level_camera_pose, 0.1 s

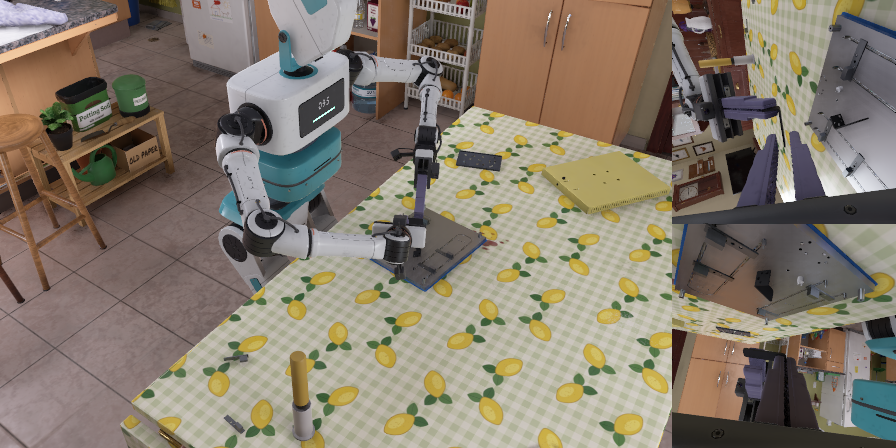R 161 1014 1337, 16 38 91, -99 0 17, 2. L 209 1016 1376, -15 39 -91, 7 92 38, 16. Base. Camera 1153, -1 61 79, 100 2 0
R540753584516538591401500517002 L552754594485539409507592538016 B500500500

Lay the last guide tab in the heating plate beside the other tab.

R540753584516538591401500517000 L552755592485539409507592538016
